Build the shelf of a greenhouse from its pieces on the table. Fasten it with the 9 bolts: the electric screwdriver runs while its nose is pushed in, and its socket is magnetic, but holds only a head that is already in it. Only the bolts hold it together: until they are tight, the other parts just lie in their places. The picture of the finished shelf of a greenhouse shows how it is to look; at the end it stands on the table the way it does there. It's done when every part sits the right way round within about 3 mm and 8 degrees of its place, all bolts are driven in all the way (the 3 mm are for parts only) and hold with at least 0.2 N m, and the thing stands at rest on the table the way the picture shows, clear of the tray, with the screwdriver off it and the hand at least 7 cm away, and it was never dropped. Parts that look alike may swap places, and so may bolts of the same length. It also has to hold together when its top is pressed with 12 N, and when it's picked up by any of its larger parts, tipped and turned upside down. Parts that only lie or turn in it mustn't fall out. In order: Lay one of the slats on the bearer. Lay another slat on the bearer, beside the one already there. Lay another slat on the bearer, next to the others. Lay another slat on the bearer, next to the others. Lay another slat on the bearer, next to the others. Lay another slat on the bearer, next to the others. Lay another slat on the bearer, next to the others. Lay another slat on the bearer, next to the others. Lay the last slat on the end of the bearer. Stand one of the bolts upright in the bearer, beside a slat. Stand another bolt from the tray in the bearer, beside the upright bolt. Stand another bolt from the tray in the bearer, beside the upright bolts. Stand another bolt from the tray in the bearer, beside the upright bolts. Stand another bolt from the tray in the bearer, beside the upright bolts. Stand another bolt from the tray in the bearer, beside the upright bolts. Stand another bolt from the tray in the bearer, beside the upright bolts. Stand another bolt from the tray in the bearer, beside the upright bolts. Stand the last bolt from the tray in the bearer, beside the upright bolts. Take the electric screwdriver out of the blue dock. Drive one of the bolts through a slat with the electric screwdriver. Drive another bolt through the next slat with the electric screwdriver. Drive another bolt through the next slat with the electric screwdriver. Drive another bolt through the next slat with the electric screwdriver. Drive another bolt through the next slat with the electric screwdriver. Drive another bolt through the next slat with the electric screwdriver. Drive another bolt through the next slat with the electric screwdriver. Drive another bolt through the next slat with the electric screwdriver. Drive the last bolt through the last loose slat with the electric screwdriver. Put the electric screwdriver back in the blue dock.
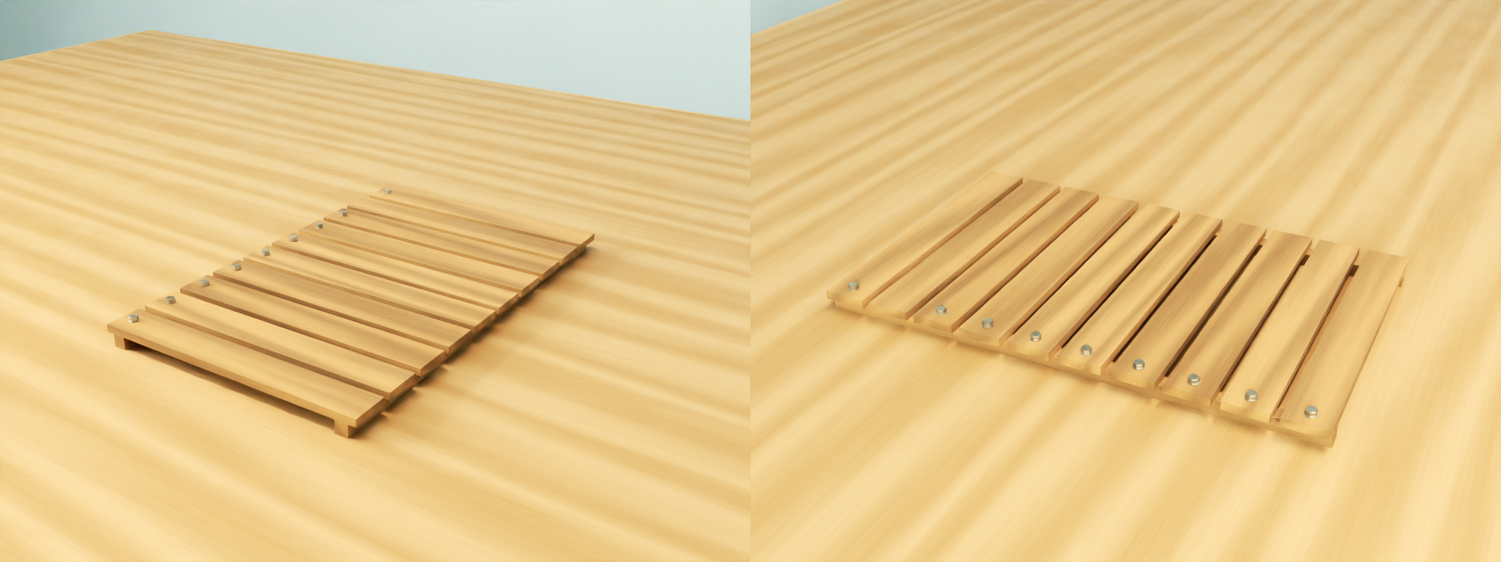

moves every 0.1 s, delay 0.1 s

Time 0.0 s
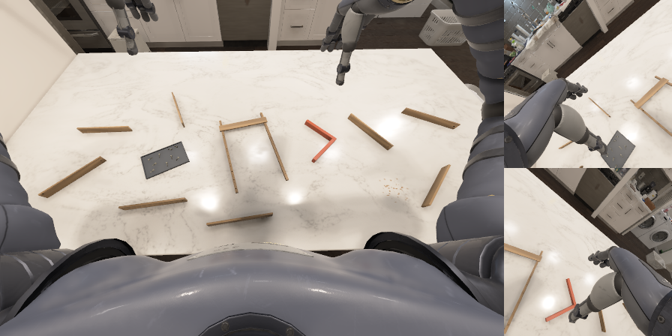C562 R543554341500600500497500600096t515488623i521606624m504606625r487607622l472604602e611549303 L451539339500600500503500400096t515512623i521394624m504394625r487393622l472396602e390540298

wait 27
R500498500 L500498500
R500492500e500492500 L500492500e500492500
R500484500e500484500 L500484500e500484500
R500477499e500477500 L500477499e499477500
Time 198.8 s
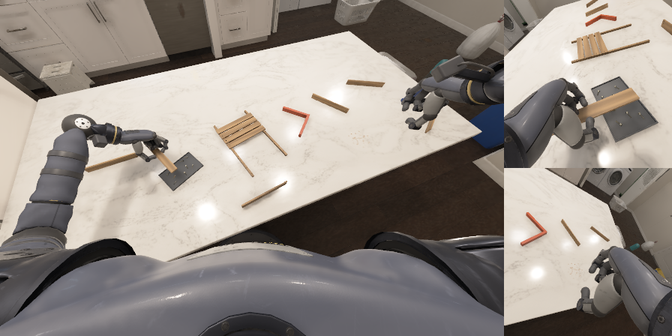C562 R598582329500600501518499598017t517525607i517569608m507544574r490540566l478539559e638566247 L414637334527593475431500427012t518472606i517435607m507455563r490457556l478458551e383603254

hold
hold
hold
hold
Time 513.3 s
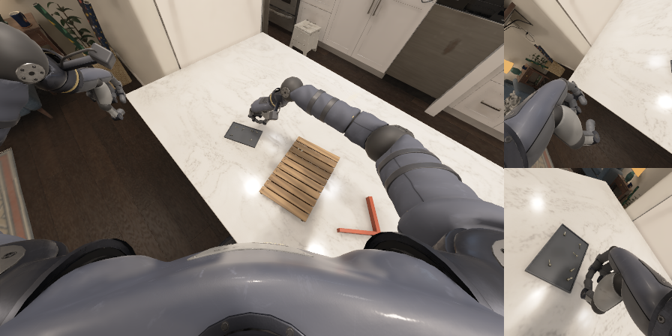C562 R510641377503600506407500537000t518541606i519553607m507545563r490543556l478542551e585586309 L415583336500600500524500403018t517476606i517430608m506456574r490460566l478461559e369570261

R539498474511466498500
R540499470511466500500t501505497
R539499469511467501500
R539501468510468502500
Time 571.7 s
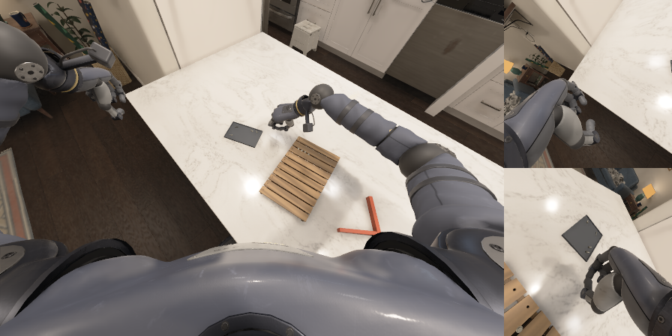C562 R530640367503599516402500518000t519541605i519554607m507545563r490543556l478542551e604588298 L415583336500600500524500403018t517476606i517430608m506456574r490460566l478461559e369570261

R530501473510469500500
R529501474509470501500
R529501474508470502500
R531501474508469504500e518493482
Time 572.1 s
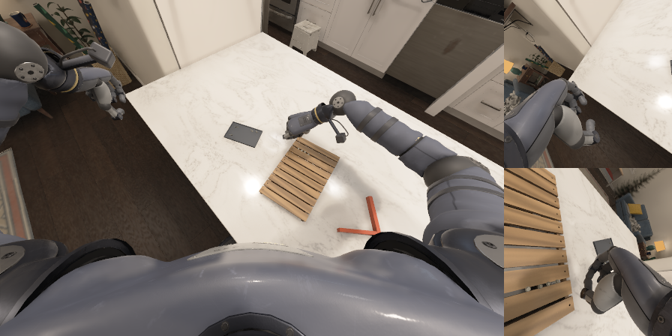C562 R542640357492595529404500473000t519541605i519554607m507545563r490543556l478542551e614587289 L415583336500600500524500403018t517476606i517430608m506456574r490460566l478461559e368570262

R531502474508469505500
R531502476508470505500
R528504479506473505500
R522509483504478505500
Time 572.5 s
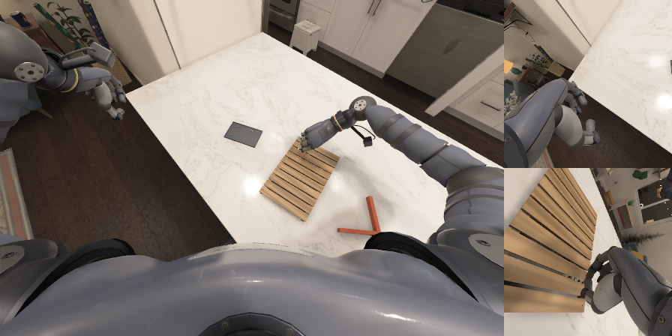C562 R555640346472590533424500435000t519541605i519554607m507545563r490543556l478542551e620584281 L415583336500600500524500403018t517476606i517430608m506456574r490460566l478461559e368570262

R515512488502485503500
R508513493501491501500
R504511497
R501508499500499500500
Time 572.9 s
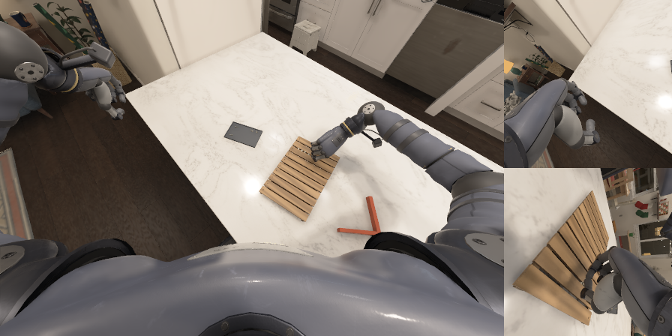C562 R561645341459587529442500418000t519541605i519554607m507545563r490543556l478542551e621585279 L415583336500600500524500403018t517476606i517430608m506456574r490460566l478461559e368570262

hold
R500501499
hold
hold
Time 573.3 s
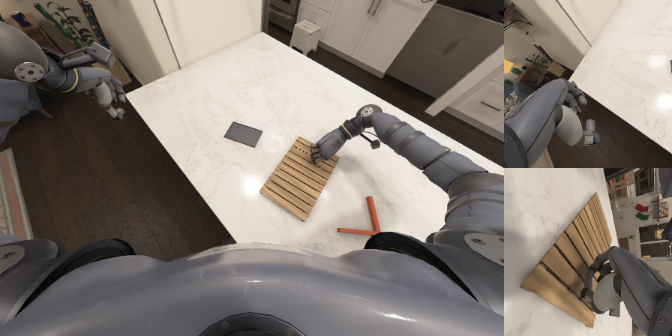C562 R562646340459587529443500418000t519541605i519554607m507545563r490543556l478542551e621586279 L415583336500600500524500403018t517476606i517430608m506456574r490460566l478461559e368570262

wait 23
Rt500505497
hold
hold
hold
hold
hold
hold
hold
hold
hold
hold
hold
hold
hold
hold
hold
hold
hold
hold
hold
hold
hold
R500501500
R500502501
R500503501
R500504500
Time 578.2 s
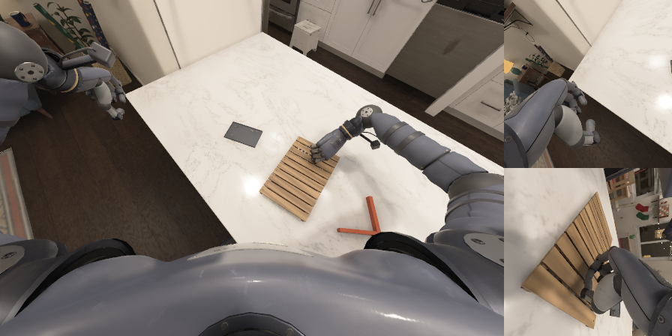C562 R562646341459587529443500418000t519541605i519554607m507545563r490543556l478542551e621586279 L415583336500600500524500403018t517476606i517430608m506456574r490460566l478461559e368570262

R499504499
hold
R500501500
hold
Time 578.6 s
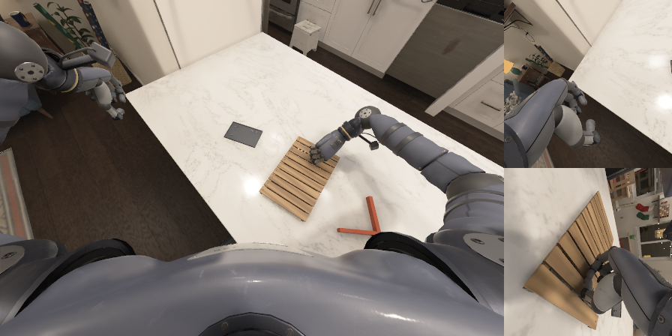C562 R561648341459587529443500418000t519541605i519554607m507545563r490543556l478542551e620587279 L415583336500600500524500403018t517476606i517430608m506456574r490460566l478461559e368570262

hold
hold
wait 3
Rt500504498i501497498
Rt500501499i500499499
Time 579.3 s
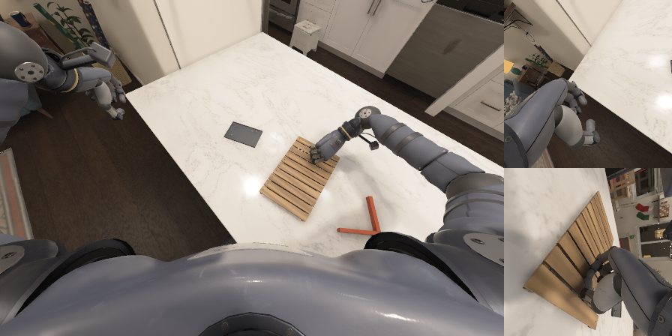C562 R561648341459587529443500418000t519541605i519554607m507545563r490543556l478542551e621587279 L415583336500600500524500403018t517476606i517430608m506456574r490460566l478461559e369570262

Rt500499500i500501500
Rt500498500i500502500
Rt500499500i500501500
Rt500498500i500502500
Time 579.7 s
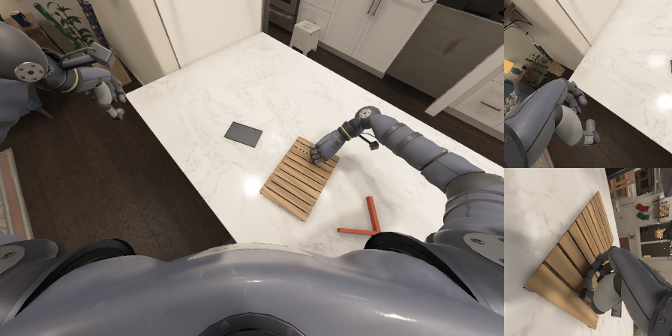C562 R561648341459587529443500418000t518540605i519554606m507545563r490543556l478542551e620587279 L415583336500600500524500403018t517476606i517430608m506456574r490460566l478461559e368570262

Rt500493502i499507501m500499502r500499501l500499501
Rt500491502i499508501m500499505r500500503l500500503
Rt499491503i498508502m500498507r500498506l500499504
Rt499493501m499499507r500499503l501498506
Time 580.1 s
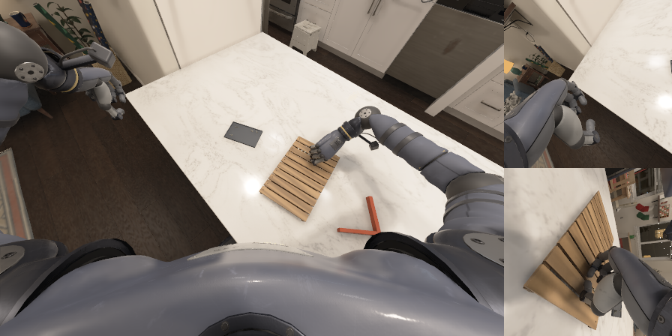C562 R561648341459587529443500418002t518535605i519560607m507544565r490543557l478542552e620587279 L415583336500600500524500403018t517476606i517430608m506456574r490460566l478461559e368570262

Rt499493501i499501501m499500506r500497504
R499498501498500498500r500498504l500500502
R498495502497500495500l500500502
R496492503495500492500t501502500
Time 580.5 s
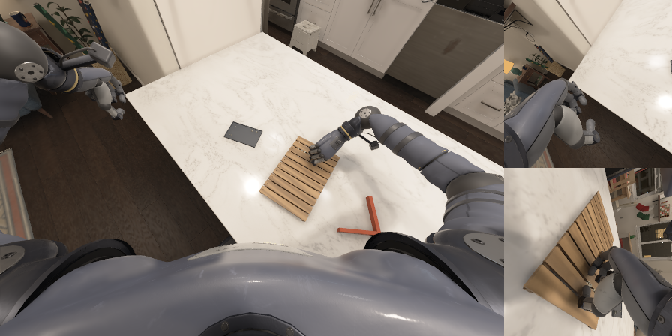C562 R561647341461588527443500418012t517527607i518564608m506543573r490539564l478540558e620586280 L415583336500600500524500403018t517476606i517430608m506456574r490460566l478461559e368570262

R495490504493500490500t500504499m500500501r500501501
R495490504492500489500i500499499r500501501l500499501
R495492504493500490500t500503500
R497496502496500494500
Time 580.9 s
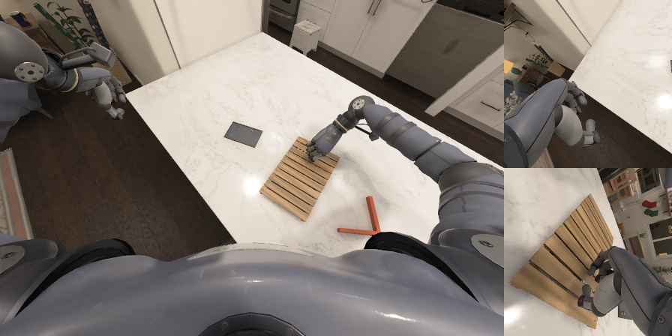C562 R560644342472594520443500418009t517530606i518564608m506543574r490540565l478540559e617585286 L415583336500600500524500403018t517476606i517430608m506456574r490460566l478461559e368570262

hold
hold
hold
hold
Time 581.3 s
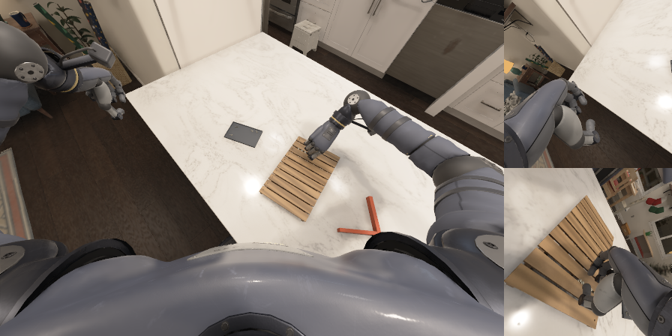C562 R560643342478596516443500418007t517531607i518563608m506543574r490540566l478539560e615585288 L415583336500600500524500403018t517476606i517430608m506456574r490460566l478461559e368570262

hold
hold
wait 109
R498497500499501500500
R495495501499504499500t500502500i500497500
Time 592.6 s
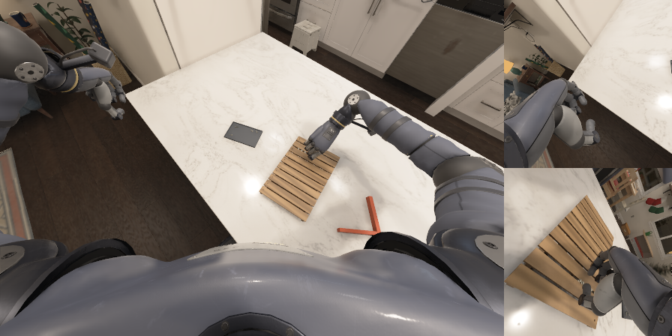C562 R559643342478596516442500418007t517531607i518563608m506543574r490540566l478539560e615584288 L415583336500600500524500403018t517476606i517430608m506456574r490460566l478461559e368570262

R489494503499511499500t500500499i500498499l501500499
R483494506498518498500t501503498i501496498m500501498r500500498l501500498e502497499
R474495508497527497500t501505497i501494497m500500497r500500497l501500497
R465495511496535497500i501495498m500500497r500500497
